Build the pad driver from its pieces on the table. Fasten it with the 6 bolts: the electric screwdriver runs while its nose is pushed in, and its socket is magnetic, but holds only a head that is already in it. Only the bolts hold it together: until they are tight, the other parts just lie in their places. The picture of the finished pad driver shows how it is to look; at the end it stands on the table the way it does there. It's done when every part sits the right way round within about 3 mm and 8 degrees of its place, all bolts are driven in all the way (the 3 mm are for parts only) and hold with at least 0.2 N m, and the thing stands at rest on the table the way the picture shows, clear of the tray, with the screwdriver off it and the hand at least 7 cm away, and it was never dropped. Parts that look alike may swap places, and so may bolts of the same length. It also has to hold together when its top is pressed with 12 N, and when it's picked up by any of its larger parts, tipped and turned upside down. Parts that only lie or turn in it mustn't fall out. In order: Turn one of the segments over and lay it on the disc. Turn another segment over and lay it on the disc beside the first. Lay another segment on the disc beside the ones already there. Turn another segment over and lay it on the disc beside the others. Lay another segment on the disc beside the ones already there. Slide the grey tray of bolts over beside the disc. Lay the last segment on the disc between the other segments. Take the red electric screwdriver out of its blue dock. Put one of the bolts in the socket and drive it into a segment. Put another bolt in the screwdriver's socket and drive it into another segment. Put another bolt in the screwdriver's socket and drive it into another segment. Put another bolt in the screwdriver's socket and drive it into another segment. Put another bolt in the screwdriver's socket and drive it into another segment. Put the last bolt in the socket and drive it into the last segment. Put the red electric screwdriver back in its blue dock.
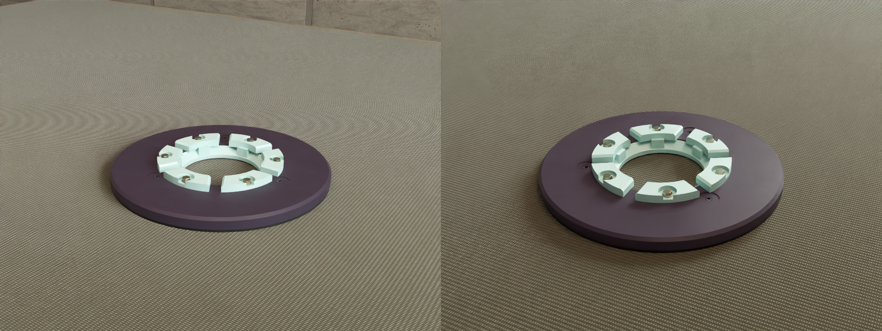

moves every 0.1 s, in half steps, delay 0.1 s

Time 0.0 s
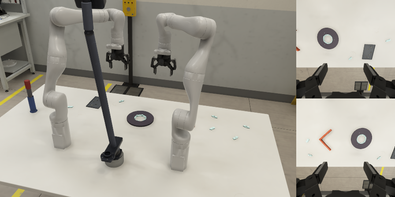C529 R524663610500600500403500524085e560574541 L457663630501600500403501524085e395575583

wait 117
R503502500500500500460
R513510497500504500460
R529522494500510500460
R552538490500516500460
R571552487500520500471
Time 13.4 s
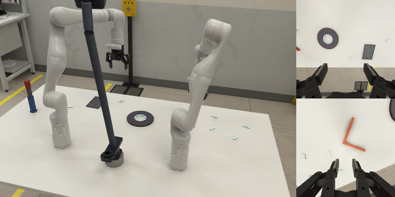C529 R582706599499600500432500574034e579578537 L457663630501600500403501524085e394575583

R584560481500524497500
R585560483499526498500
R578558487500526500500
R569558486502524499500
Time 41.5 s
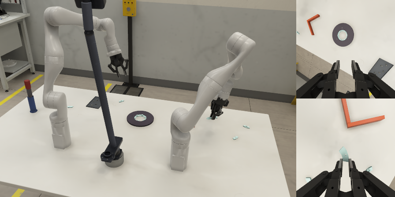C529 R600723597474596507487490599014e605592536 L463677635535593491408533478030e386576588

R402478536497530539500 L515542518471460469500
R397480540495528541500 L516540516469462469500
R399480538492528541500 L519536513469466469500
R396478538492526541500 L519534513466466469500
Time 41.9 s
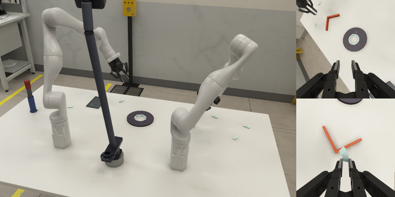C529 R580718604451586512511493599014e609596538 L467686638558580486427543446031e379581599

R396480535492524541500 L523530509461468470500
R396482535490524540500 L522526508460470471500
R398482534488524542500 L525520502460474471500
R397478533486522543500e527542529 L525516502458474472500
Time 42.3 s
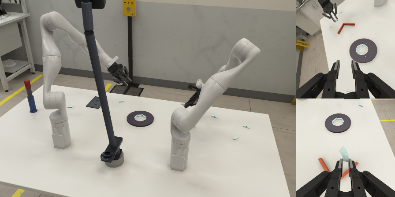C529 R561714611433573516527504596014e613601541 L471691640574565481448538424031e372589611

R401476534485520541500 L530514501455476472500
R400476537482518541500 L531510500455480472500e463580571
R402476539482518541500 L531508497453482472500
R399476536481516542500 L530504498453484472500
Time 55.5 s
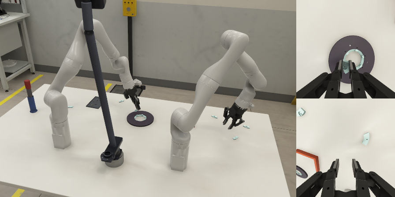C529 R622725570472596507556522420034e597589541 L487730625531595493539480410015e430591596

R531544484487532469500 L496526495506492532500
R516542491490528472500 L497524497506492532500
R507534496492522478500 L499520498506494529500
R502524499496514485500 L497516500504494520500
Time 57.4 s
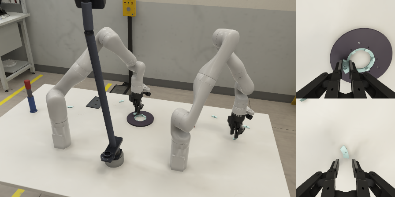C529 R630737566500600500531500405034e591590552 L487736625501600501550501413015e452600581

L501512502
L501510502499498498500
L501506502
L500506500
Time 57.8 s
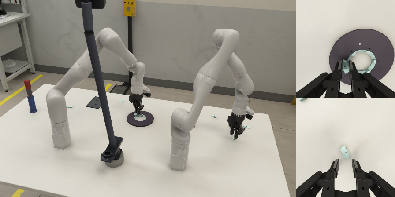C529 R630737566500600500531500405034e591590552 L487738625501600501551500414015e453601581

hold
L499504498
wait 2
L497504497
L495504497
Le505502493
L495504497
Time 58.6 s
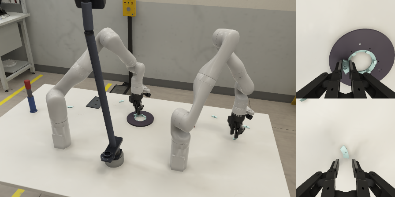C529 R630737566500600500531500405034e591590552 L487738625502600501551500414015e452601582

L499502496
L502502496
L504502499
L504502499
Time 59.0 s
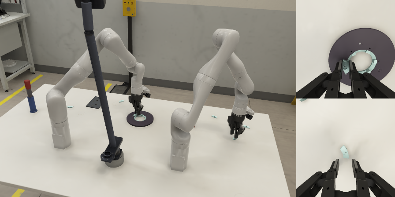C529 R630737566500600500531500405034e591590552 L486739624501600500551500414015e453602581

hold
L504502499
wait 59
R500504500
R500514497500498500500
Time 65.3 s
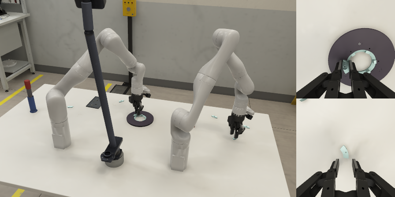C529 R630737566500600500531500405034e591590552 L487739624501600500551500414015e454602581

R499522496500496500500
R499524498500496500500
R498518501500496500500
hold
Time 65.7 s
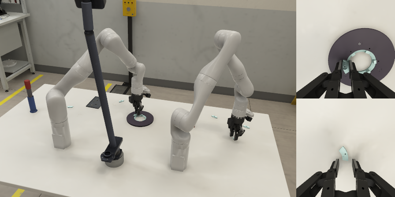C529 R630740565500600500533500406034e593592553 L487739624501600500551500414015e453602581

hold
hold
hold
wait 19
R500500500500500500477 L503502500500500500514
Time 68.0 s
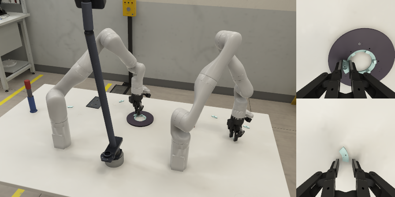C529 R630742565500600500534500406034e594592553 L487739624501600500551500414015e453602581

L503502500500500500511
hold
hold
hold
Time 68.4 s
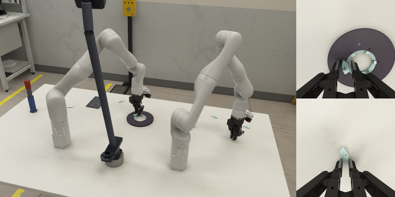C529 R630742565500600500534500406015e594592553 L487739624501600500551500414027e454602581

R499490498503496503494 L501490502499502493500
R497474500504492507504 L501476502497504487500
R497450503505486512500 L501460504495508478500
R488436505506478519500 L500450503494510471504
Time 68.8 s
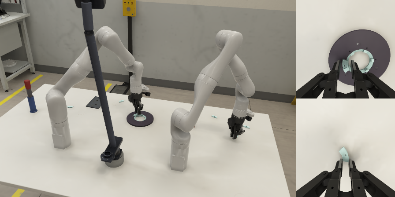C529 R629736565495600502540504408015e594590549 L487735624510600498547494412027e447597584

R479432510508474522500 L497444505493510467500
R463438518511472525500 L495446507493510467500
R442452531512470527500 L489452512494508468500
R426468542515470527500 L485456513494508468500
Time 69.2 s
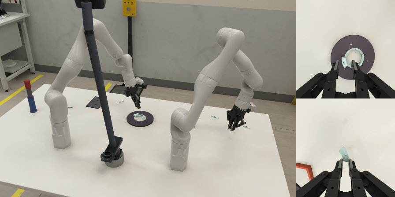C529 R624724568481598506554515417015e593586542 L487725626529595494539482410031e432590591

R411480549516470528500 L483458520495508470500
R404484550518470527500 L482460523495508470500
R401486553520470527500 L481460524495508470500
R401488553522470526500 L477462525495508470500
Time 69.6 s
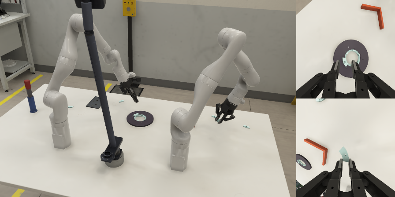C529 R605720578461592510566535434015e594586540 L483716630548587489529472408031e414586600

R405486552522472526500 L477462525497508469500
R406486550523474525500 L475460526496506467500e429510539
R408484549526476525500 L478458527496508464500
R405484549526476525500 L482458525498508460500
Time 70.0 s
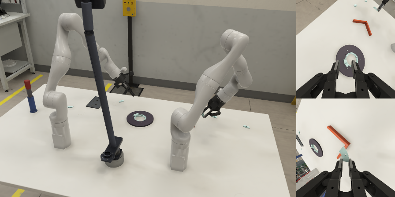C529 R585717589444581514570556456015e598589541 L478707635566574485517466408031e398587607

R402482549528476524500 L491462521499508459500
R404478550528478524500 L497466515498508457500
R406478550531480524500 L508472512498508454500
R405482549532480523500 L515478511498506452500
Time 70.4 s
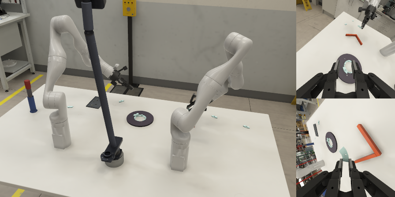C529 R562712601426565518563576484015e605595544 L477699639585549480499463407031e380596620

R405486549532482523500 L527480504499506449500
R405486552533484524500 L534484497501504449500
R406486553535484523500 L539488493501504452500
R406486553535486523500 L536494493499502459500
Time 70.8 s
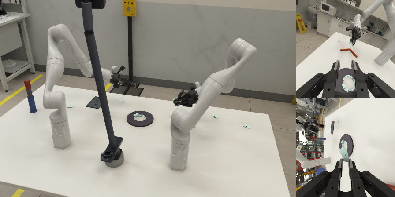C529 R542709612415548521550586511015e613606550 L483695639596517477483467407031e371615636

R406484553537488521500 L529498494500500469500
R405484552537490521500 L520498496500500479500
R404482547537492521500 L512498498500500487500
R406484543537492521500e529594549 L504500499
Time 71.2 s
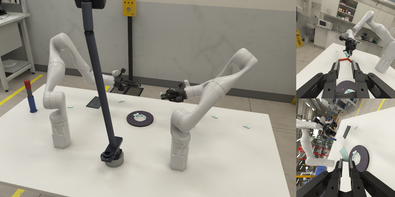C529 R524705622407530522537586535015e619618557 L488695639597502477478471407031e369627643

R412486538537494519500
R418488533535496520500
R428492527532498520500
R443496519527500516500
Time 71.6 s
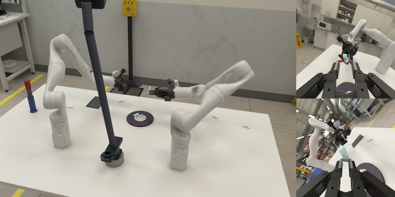C529 R506702629403511523523578558015e624638568 L488695638597500476478471407031e369629644

R459498514520502512500
R472500508514502507500
R483500504508500504500
hold
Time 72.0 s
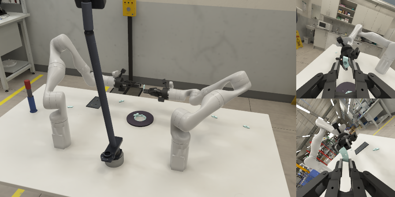C529 R498702632403500524517571568015e626654573 L488695638597500477478471407031e369629644

hold
hold
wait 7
L500500500500500500496
L507502499499500498500
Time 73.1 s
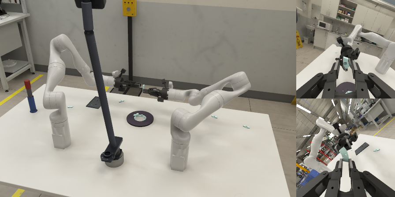C529 R498702632403500524517571569015e626656573 L488695638597500476478471407031e369629644

L515502496496498498500
L520502493496498498500
L522500495496498498500
L516502497497500500500
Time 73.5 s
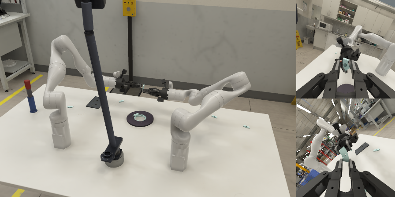C529 R498702632403500524517571569015e626656573 L490695638597499477478469407027e370631645

L510502497
hold
hold
hold
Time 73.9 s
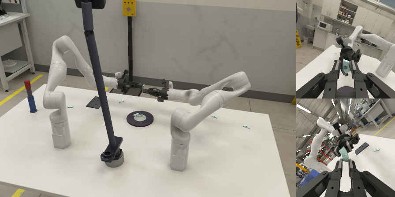C529 R498702632403500524517571569015e626656573 L493695637597498477478468408027e372632646

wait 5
L500500500500500500484
hold
hold
hold
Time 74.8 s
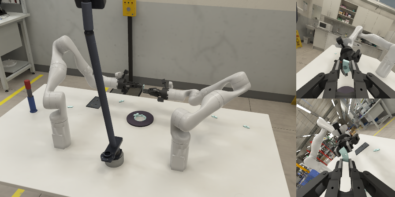C529 R498702632403500524517571569015e626656573 L493695637597499477478468408016e372632646

hold
hold
L500500500500500500494
hold
hold
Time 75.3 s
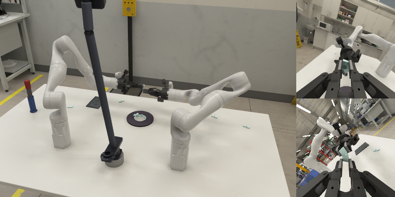C529 R498702632403500524517571569015e626656573 L493695637597499477478468408015e372632646

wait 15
R500500500500500500514
R500500500500500500511
hold
hold
R504500499
R519500494
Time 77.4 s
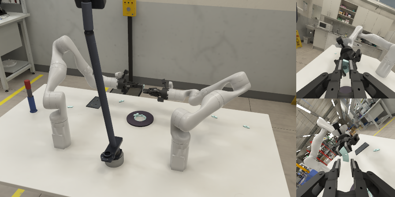C529 R498702632403500524517571569026e626656573 L493695637597499477478468408015e372632646

R540500492500500500508 L498498501
R569504489500500497500 L494494502
R591508486499500490500 L487490503
R602516490499498477500 L481490503501500502500
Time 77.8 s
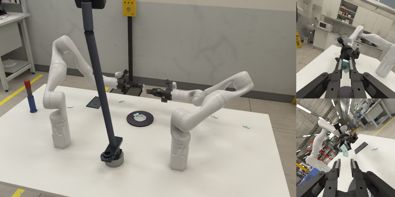C529 R506702630403501524518570569029e629653568 L492695637597498477478468408015e372631645

R604522493500498466500 L482494500505500506500
R607524496500498460500 L492512491515502521500
R607524496499496459500 L501530483524502535500
R605524497498496460500 L512546477528504542500
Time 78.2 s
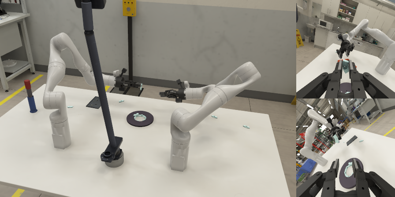C529 R528706628405521524532565569034e628634558 L489695637597506477480471406015e371624642

R607524499498496460500 L515556474529504544500
R605524497499494459500 L516558473529506546500
R602524497499494459500 L518558475530506548500
R601526496496494459500 L518556475530510548500
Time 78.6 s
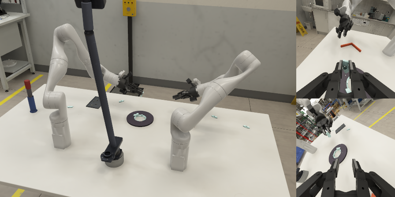C529 R551711628415548521548554569034e621618554 L492706632589540479483485403015e383608632

R604526496496494459500 L518556475526510546500
R604524496496492459500e459460511 L516550481525510542500
R608524495496492459500 L513542484522510539500
R604522496495492460500 L509534489520510536500
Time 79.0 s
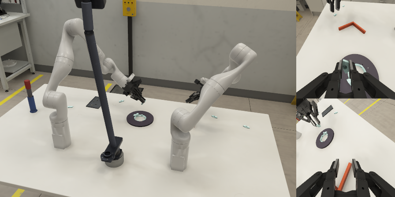C529 R573717626431571517559540570034e614609554 L496718627570569483478498402015e402597619

R607522499495494460500 L506530492517510533500
R602522500495492460500 L502530493514510532500
R601522498495492460500 L502530493514510532500
R592526498495492460500 L500530494514512535500
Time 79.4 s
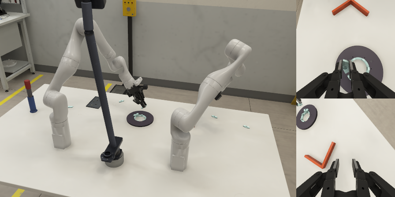C529 R595721625453588511564525572034e608605557 L497725625550586488471504404015e421593605

R580534498494490458500 L500532494515514537500
R558540501492490460500 L499534496515514540500
R535544502492492462500 L497532497514514541500
R520542502493492467500 L496530498511514538500e587542439
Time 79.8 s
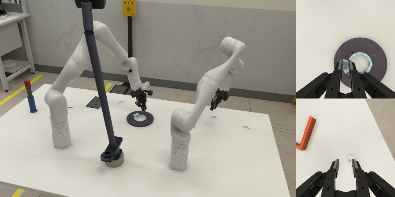C529 R613729625482598504564509576034e600604565 L497732624523597495459505409015e444597588

R510536502495494473500 L496524501509512532500
R503526500497496481500 L496518498507508523500
R498516501498496488500 L497512500504504515500
R498506501499498493500 L497508500501502507500
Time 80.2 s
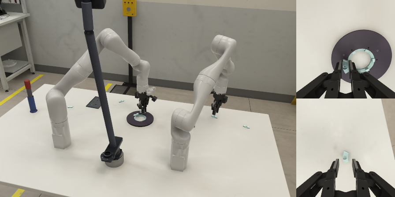C529 R615736625497600500563502578034e594603570 L497735624505600500452502412015e454603582

hold
R500500500
L500500500
hold
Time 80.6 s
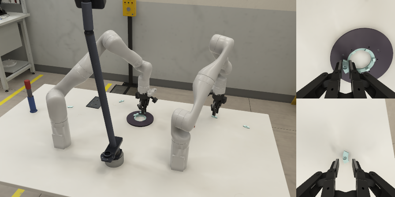C529 R615736625500600500562500578034e592603571 L497736624501600501452501413015e456604581

hold
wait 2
L502504499
L503510497
L503512497500498500500
